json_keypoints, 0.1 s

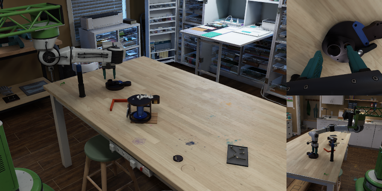R 841 139 79, 0 0 -100, 74 -68 0, 58. Base. Camera -394 -1416 896, 64 63 -44, 69 -72 -2
{"arm": {"points": [840.7, 139.5, 199.4, 812.3, 165.7, 79.3, 869.7, 112.8, 79.6]}, "base": [0.0, 0.0, 0.000]}

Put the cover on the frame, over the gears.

{"arm": {"points": [840.4, 139.0, 187.6, 814.2, 163.2, 67.5, 867.3, 114.4, 67.7]}}
